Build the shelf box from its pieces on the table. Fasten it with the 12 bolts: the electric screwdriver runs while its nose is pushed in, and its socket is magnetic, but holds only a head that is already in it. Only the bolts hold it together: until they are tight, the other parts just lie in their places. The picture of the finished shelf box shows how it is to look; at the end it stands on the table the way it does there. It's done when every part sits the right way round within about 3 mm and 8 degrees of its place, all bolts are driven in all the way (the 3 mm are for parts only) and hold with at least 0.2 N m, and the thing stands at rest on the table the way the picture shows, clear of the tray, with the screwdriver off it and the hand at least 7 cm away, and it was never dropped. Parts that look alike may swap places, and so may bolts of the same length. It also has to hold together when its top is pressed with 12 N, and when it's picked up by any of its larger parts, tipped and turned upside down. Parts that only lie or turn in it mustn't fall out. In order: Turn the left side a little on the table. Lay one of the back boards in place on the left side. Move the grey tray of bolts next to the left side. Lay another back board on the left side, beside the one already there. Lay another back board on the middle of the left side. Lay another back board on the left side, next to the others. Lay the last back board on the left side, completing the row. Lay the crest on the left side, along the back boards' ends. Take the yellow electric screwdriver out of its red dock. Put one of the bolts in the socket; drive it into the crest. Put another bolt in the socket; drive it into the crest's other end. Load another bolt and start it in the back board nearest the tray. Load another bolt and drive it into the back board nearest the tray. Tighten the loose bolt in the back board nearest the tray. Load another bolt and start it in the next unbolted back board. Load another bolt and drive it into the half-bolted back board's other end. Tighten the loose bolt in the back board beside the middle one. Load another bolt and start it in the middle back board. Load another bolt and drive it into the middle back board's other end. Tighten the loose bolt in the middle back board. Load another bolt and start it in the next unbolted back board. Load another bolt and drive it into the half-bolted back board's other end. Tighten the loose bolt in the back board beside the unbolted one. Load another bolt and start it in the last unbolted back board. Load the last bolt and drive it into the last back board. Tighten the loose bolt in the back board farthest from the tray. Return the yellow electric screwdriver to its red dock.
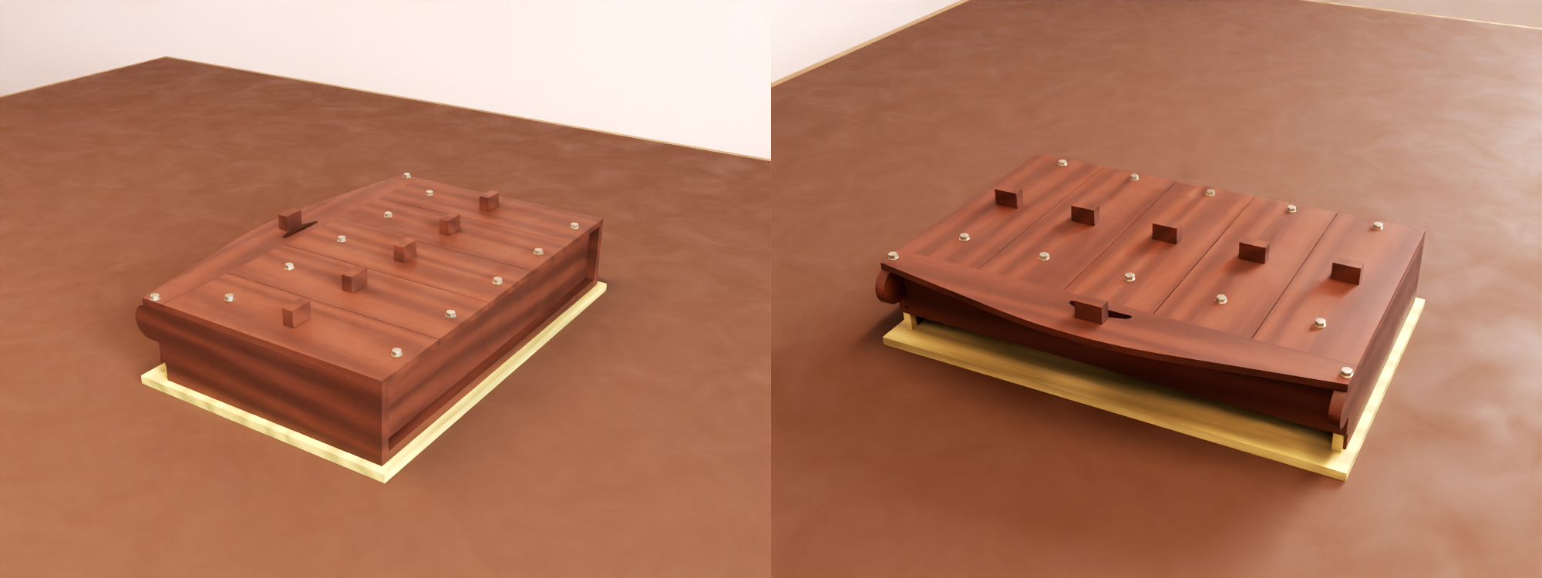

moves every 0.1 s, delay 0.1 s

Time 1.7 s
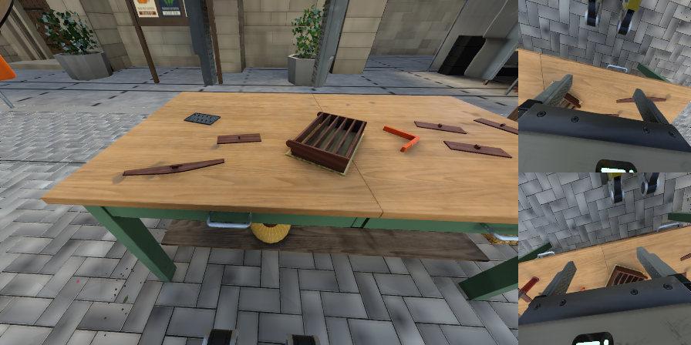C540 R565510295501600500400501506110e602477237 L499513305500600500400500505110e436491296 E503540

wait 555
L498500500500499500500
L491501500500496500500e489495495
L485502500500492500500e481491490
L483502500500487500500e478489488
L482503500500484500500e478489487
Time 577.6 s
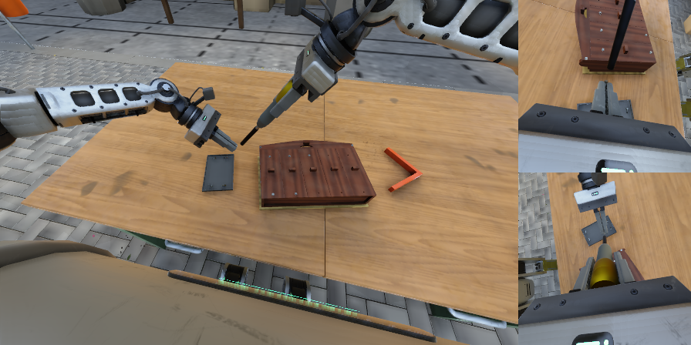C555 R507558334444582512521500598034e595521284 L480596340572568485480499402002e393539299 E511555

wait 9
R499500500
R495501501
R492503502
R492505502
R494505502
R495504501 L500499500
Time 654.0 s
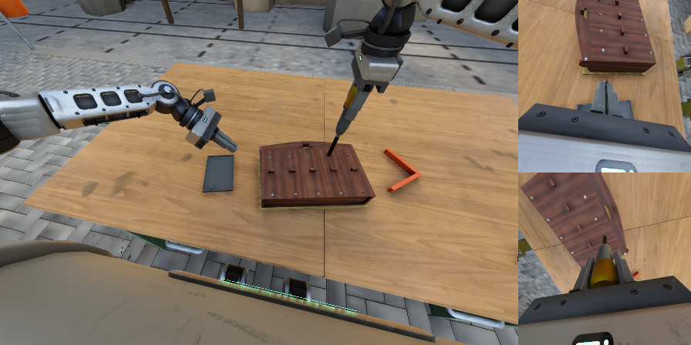C555 R552566339500600500520500598034e596518283 L481597340572567485480500402002e393541298 E511555

R500502500
R500503500
hold
R500504500
hold
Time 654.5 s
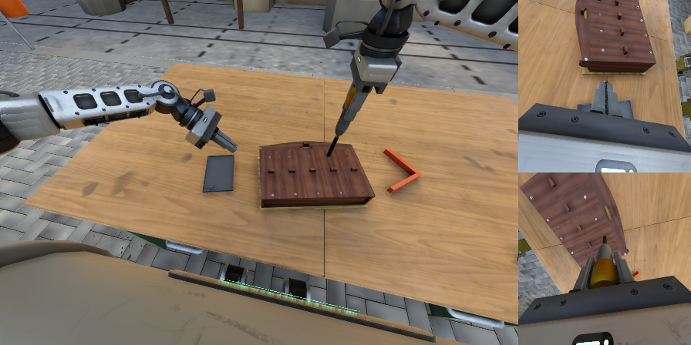C555 R552566339501600500520500598034e596518283 L481597340572567485480500402002e393541298 E511555

R500505500
R500506500
hold
hold
hold
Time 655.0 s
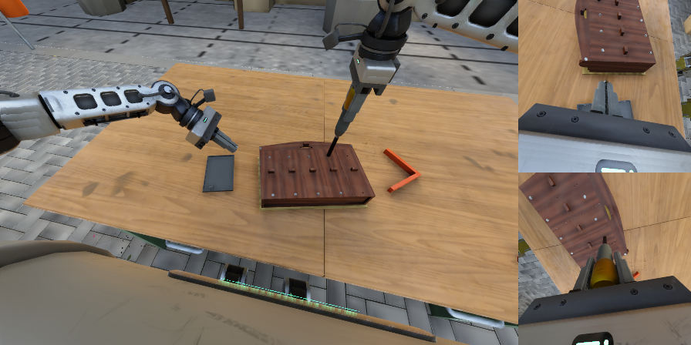C555 R552567339501600500520500598034e596518284 L481597340572567485480500402002e393541299 E511555

hold
hold
hold
hold
hold
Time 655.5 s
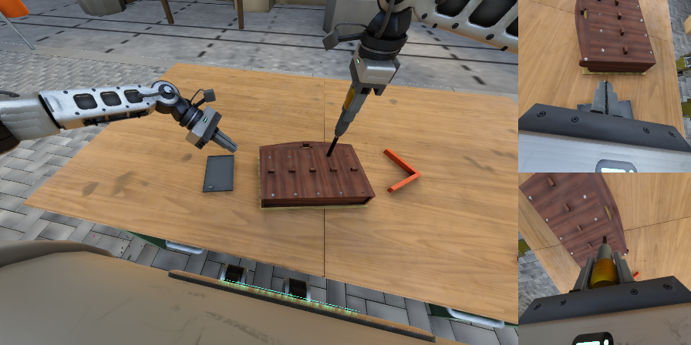C555 R552567339501600500520500598034e596518284 L481597340572567485480500402002e393541298 E511555

hold
hold
hold
hold
hold
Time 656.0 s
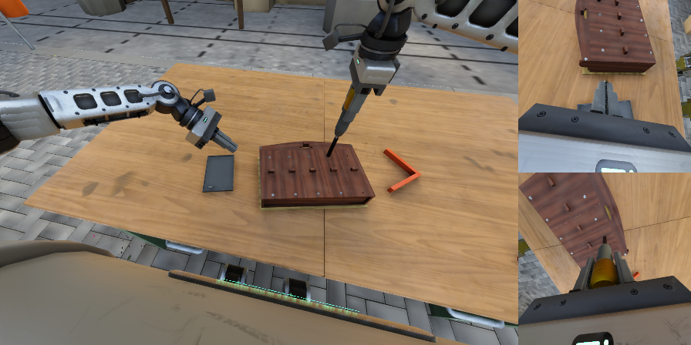C555 R552567339501600500520500598034e596518284 L481597340572567485480500402002e393541298 E511555

hold
hold
hold
hold
hold
